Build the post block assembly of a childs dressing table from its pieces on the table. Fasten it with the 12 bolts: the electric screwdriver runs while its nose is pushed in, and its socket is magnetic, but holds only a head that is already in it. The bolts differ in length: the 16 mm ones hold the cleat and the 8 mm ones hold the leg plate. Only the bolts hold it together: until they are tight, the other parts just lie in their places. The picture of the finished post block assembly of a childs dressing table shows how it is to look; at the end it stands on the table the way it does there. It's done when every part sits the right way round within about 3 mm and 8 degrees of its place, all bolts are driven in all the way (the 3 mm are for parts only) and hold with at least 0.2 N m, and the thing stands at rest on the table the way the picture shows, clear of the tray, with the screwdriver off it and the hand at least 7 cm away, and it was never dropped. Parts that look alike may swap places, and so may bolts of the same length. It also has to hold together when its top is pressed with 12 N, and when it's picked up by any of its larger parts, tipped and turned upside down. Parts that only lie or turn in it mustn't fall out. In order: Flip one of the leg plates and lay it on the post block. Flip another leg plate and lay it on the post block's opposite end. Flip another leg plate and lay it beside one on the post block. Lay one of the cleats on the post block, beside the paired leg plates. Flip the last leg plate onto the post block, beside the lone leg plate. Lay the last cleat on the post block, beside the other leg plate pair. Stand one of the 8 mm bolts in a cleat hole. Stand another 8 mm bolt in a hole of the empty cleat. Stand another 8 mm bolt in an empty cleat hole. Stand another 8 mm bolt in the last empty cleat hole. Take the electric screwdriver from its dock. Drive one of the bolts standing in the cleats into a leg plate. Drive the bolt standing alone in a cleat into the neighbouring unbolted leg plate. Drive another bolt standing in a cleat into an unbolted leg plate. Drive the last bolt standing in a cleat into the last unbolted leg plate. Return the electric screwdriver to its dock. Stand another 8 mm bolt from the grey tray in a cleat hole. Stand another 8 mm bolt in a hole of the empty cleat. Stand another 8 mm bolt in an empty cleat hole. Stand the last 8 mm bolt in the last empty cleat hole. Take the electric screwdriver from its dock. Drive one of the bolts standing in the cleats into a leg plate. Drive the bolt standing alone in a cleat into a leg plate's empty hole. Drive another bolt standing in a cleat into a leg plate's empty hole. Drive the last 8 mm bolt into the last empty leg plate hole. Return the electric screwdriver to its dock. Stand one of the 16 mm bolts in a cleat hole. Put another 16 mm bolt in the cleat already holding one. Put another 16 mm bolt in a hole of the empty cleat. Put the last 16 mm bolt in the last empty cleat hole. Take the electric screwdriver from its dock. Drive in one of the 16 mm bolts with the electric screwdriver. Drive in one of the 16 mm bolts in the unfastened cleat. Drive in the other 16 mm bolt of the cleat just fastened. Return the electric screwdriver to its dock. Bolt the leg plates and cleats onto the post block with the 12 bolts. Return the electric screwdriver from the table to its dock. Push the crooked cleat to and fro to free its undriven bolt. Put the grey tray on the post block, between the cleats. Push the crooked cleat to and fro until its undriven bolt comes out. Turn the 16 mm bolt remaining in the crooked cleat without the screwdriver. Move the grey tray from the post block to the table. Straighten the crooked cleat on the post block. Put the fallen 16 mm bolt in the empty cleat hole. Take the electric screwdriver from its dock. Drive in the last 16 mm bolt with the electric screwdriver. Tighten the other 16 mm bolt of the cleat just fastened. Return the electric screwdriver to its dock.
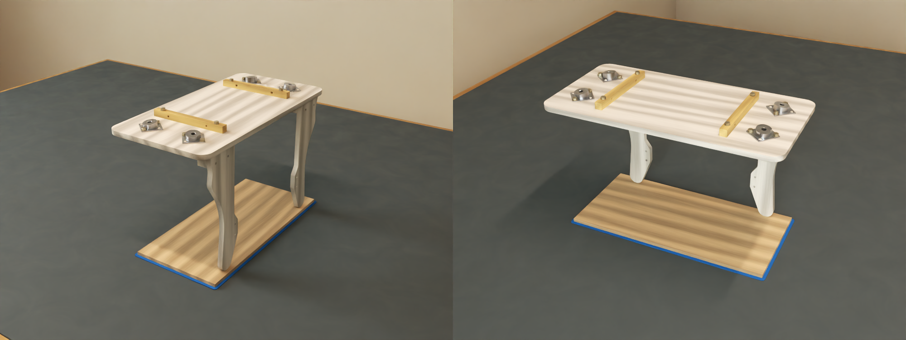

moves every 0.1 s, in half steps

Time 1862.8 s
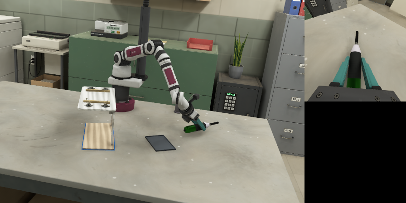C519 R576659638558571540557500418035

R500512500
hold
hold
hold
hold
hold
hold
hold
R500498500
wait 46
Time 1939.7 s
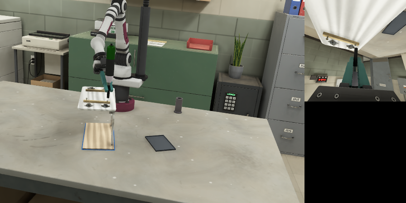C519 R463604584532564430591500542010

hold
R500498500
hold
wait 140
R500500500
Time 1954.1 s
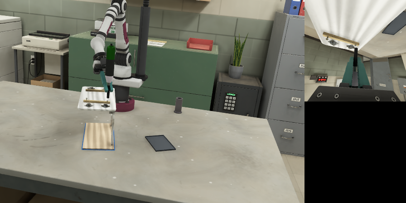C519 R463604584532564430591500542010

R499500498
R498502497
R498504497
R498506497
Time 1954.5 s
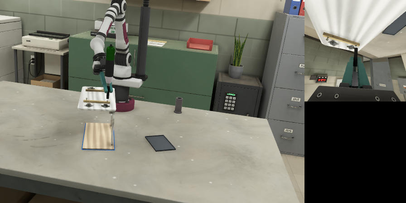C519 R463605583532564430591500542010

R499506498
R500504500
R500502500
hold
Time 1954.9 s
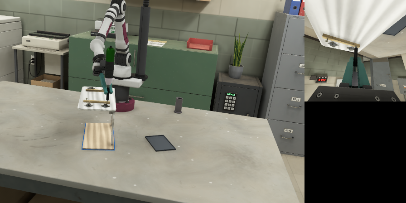C519 R463606583532564430591500542010

hold
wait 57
R500500500
hold
R500502500
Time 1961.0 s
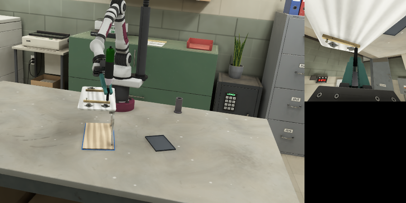C519 R463606583532563430591500542010

R500502500
R500502500
hold
R500502500
hold
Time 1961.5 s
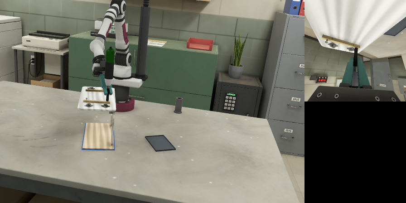C519 R463607583532563430591500542010

hold
hold
hold
hold
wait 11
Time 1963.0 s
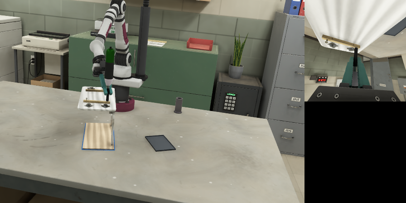C519 R463607583532563430591500542010

hold
hold
hold
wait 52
R500502500500496500500
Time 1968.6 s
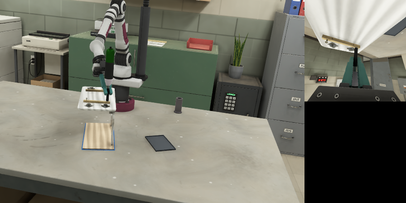C519 R463607583532563430591500542010

R501502502500490500500
R501502502500484500500
R501502502502482499500
R501504502502482499500
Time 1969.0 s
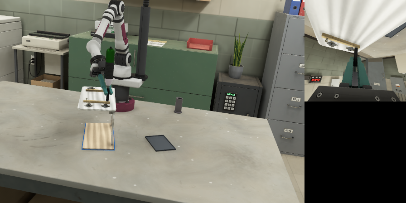C519 R463607583540563433586500551010

R501502502501482502500
R501502502501482502500
R501502502500484500500
R501502502500482500500
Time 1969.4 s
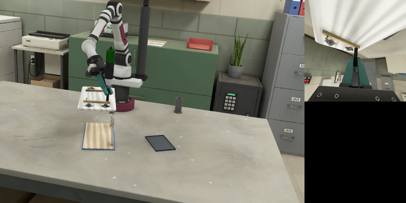C519 R463607583548563439579500562010

R500502503500482500500
R500502503500482500500
R500504503501484502500
R500502503501484502500
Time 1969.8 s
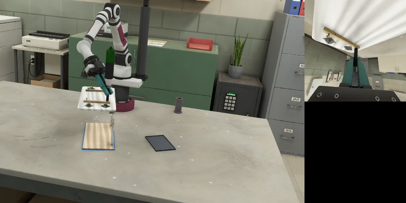C519 R464607583555563445571500571010

R500502503500482500500
R500502503501482502500
R500502503501482502500
R498502501501486502500
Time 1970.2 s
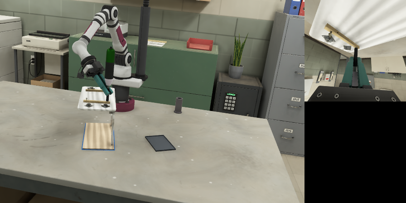C519 R464607584562563454560500580010

R498502501
hold
hold
hold
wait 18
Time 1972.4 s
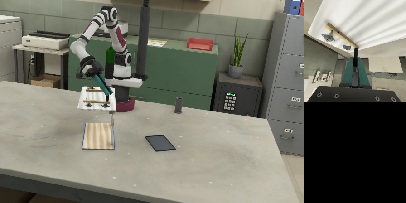C519 R464607584563564456558499582010

hold
hold
hold
hold
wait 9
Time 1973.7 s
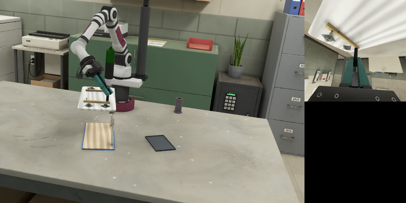C519 R464607584563564456558499582010

hold
hold
hold
hold
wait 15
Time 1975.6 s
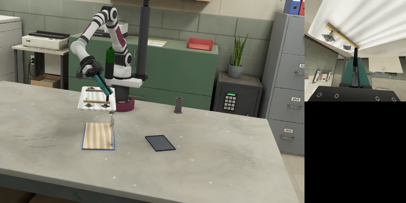C519 R464607584563564456558499582010

hold
hold
hold
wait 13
R498502501500496500500
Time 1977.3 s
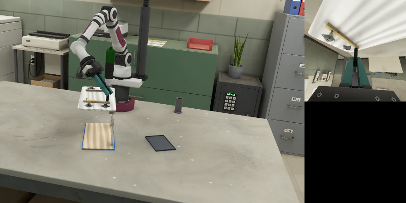C519 R464607584563564456558499582010

R498502501500490500500
R498502501501488502500
R498498501500488503500
R498498501498486501500
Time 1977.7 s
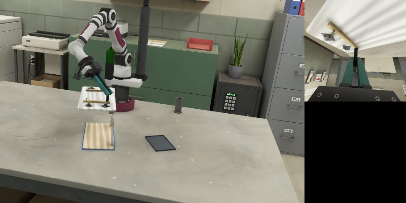C519 R464607584566564461551499586010

R498500501500486500500
R498500501500486500500
R500500503498486501500
R501500502498486501500
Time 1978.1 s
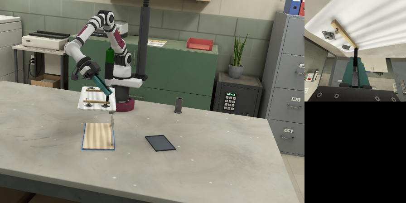C519 R464607584571564469541500591010

R500500500500486500500
R500500500500486500500
R500500500498486501500
R500500500500486500500
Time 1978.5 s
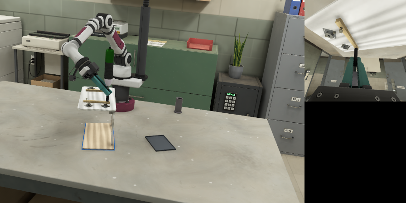C519 R464607585573564477530499595010

R500500500500486500500
R500500500500486500500
R500498500498486501500
R502498499498486501500
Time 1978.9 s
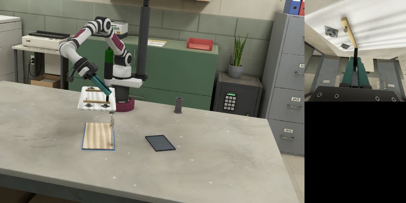C519 R464607585575564485520499598010

R502498499497486500500
R502498499499488498500
R502500499499488498500
R502500499497486500500
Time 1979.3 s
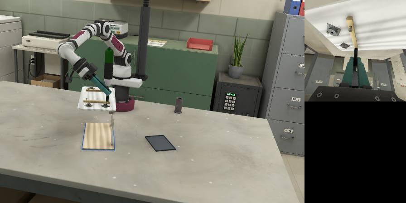C519 R464607585576564493510499599010

R502500499497486500500
R502500499499490498500
hold
hold
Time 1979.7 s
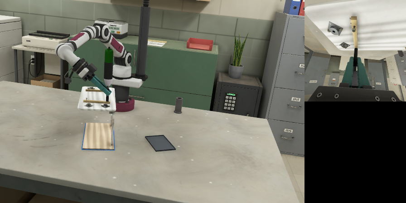C519 R464607585577564497505499600010

hold
hold
hold
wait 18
R500500497498500501500
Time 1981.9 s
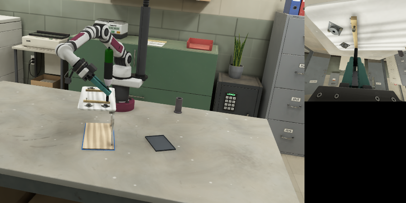C519 R464607585577564497505499600010

hold
hold
hold
hold
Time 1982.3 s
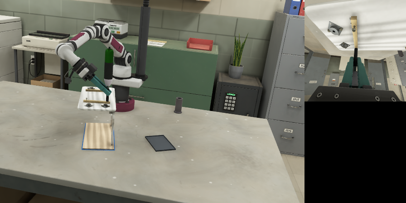C519 R464607585577564498505498600010

hold
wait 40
R500498497
R500496497
R500494497
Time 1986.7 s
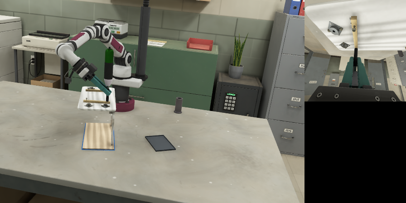C519 R464607585577564498504498600010

R500490497
R500488497497504500500
R499488496497516500500
R499490496498526497500
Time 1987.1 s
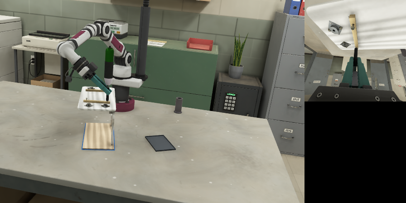C519 R464606585576564491512499599010

R500496497499530498500
R499498498500530500500
R499496498500530500500
R498496497500530500500
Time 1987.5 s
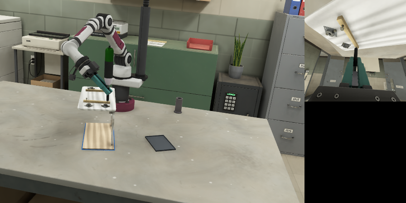C519 R464606584574564477531499595010

R498498497500530500500
R499498498500528500500
R499498498498528501500
R499498498498530501500
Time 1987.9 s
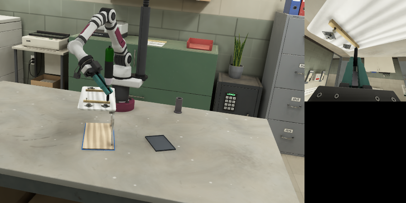C519 R464606584566564460553500585010

R499498498500530500500
R499496498500530500500
R497496500500528500500
R497498500500528500500
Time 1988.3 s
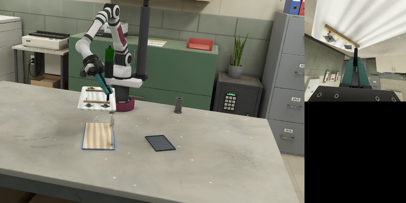C519 R464606583556564446570499572010

R497498500500530500500
R496498498498530501500
R496498498498530501500
R497498500500530500500
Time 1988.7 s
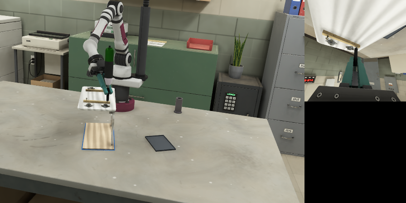C519 R463606583544563436582500557010

R497498500500528500500
R497498500500524500500
R498496501500514500500
hold
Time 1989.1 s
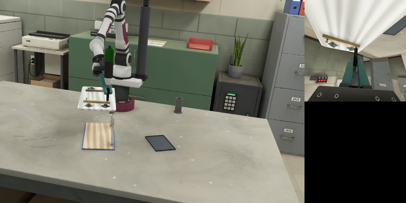C519 R463606583533563430591499542010

R500498500
hold
hold
hold
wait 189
